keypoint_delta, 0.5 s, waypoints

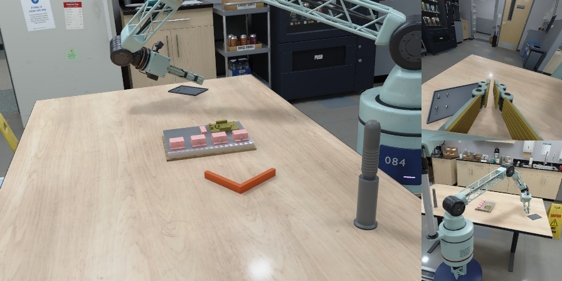R -86 478 1839, 79 47 40, 46 -2 -89, 11. Base. Camera 550, -2 38 93, 100 6 0

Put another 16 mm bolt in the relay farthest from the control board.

R507547531479469545490470552 B500500500
